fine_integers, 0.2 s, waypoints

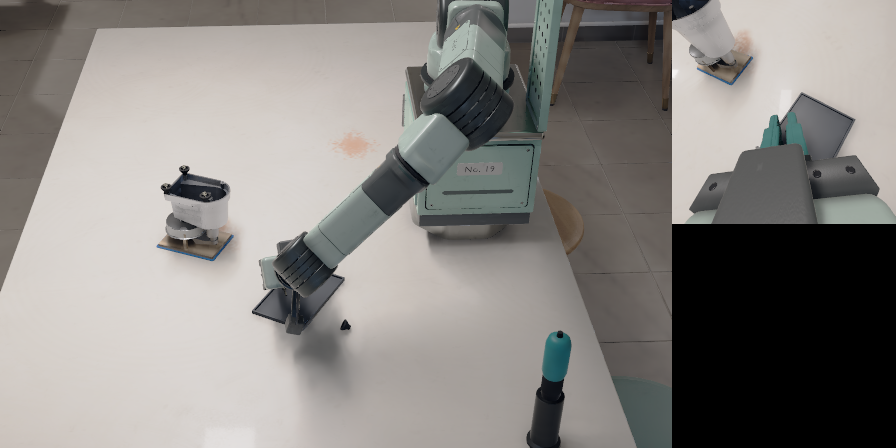R 328 228 39, 17 -75 -64, -98 -22 0, 12. Camera 282 1589 1091, -3 -82 -57, -100 4 -1
32823,22769,3947,19134,-15315,8908,1189

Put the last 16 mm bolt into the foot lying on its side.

32868,22778,3348,19143,-15309,8891,1189
